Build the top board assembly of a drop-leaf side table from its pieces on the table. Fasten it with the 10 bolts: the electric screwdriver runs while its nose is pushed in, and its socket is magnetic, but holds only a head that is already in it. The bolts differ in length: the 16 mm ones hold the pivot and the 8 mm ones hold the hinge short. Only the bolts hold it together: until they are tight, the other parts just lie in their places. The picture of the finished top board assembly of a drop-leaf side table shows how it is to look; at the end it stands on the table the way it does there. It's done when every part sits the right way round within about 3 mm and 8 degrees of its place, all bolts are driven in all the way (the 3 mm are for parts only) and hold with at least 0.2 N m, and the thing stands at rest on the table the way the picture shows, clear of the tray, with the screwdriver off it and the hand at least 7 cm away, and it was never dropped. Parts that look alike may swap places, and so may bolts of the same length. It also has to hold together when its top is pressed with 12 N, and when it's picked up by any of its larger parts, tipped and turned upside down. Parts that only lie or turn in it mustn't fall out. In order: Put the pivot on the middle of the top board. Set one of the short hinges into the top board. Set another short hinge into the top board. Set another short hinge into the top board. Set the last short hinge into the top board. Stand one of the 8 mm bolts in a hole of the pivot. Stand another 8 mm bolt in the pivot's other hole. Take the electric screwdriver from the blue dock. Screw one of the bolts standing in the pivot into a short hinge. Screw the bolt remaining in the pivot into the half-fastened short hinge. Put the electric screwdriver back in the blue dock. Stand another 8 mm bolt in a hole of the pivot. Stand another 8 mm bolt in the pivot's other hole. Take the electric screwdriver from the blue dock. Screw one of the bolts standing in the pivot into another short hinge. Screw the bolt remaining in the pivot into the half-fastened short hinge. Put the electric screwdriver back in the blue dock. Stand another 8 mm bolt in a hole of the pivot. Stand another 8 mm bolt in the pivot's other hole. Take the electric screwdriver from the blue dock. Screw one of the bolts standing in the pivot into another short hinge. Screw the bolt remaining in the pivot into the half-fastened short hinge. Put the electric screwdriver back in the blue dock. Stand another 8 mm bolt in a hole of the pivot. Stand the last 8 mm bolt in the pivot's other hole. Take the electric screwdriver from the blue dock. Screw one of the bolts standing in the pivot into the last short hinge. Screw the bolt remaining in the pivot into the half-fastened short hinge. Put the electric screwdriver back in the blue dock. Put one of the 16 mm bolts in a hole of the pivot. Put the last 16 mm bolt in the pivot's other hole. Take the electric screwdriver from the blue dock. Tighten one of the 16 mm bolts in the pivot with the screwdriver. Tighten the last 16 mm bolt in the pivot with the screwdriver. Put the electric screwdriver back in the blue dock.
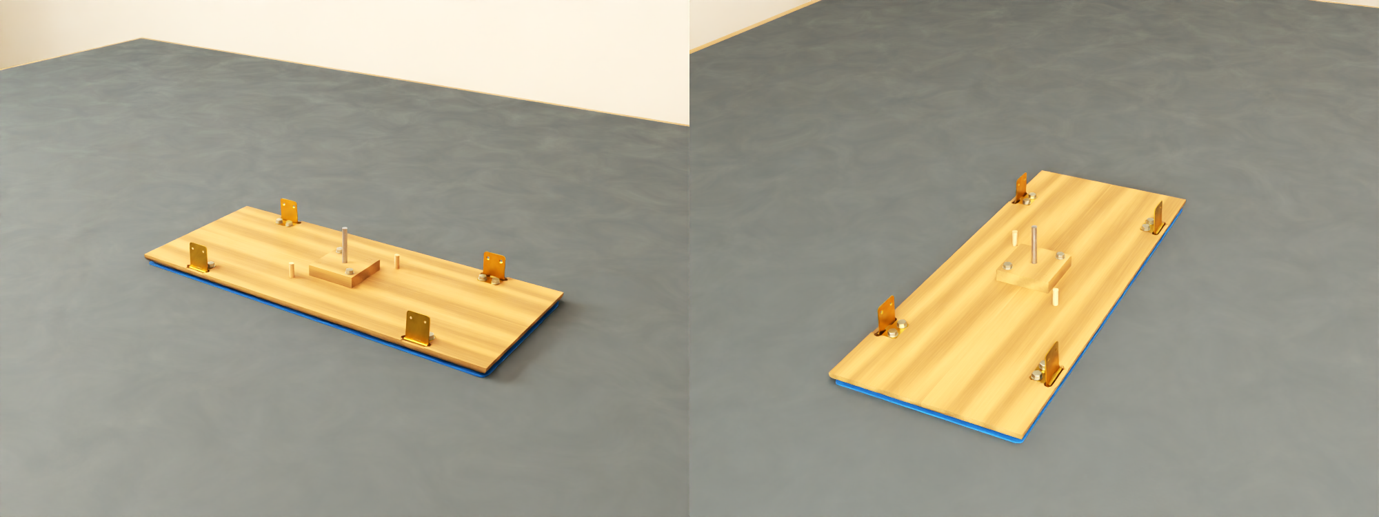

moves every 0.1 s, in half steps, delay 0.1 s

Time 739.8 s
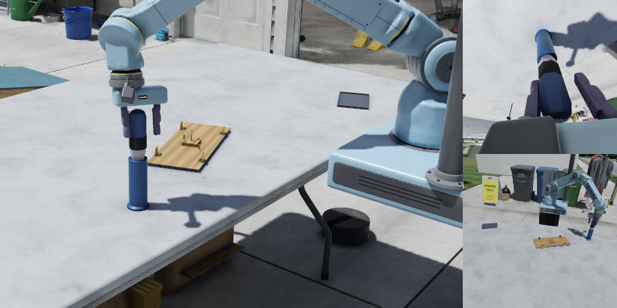C522 R453630594506599484593500536050e521541606

R497462497
R499440499
R500430500
R500428500
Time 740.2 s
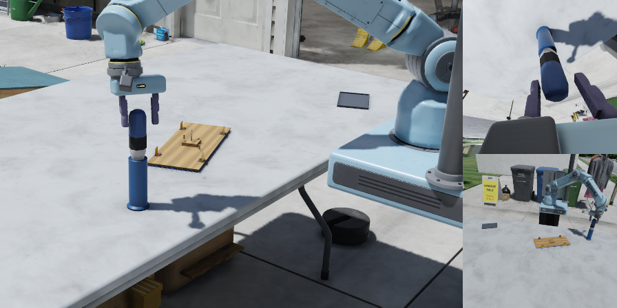C522 R452622593506599484593500536050e523538605

R500440500
R500468500
hold
hold
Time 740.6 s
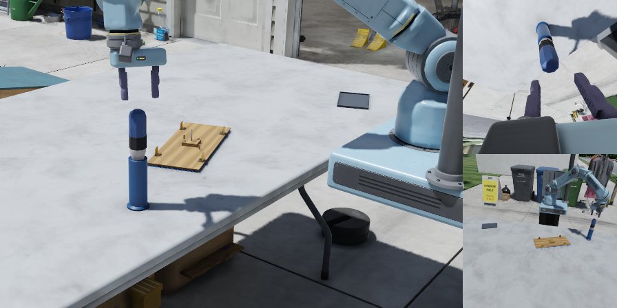C522 R452610593506599484593500536050e526533606

hold
hold
hold
hold
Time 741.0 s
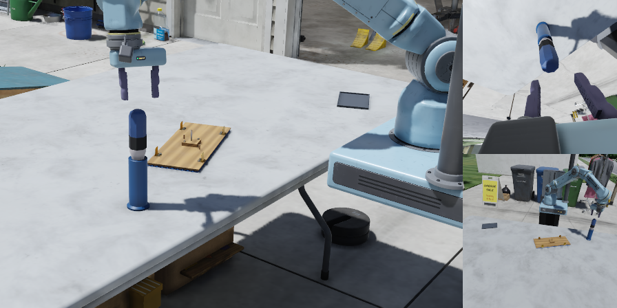C522 R452610593506599484593500536050e526533606

hold
hold
hold
hold
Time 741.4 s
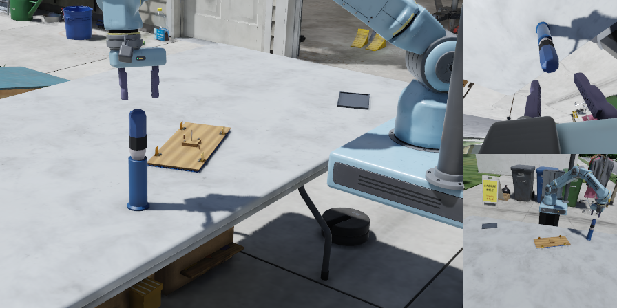C522 R452610593506599484593500536050e526533606

done
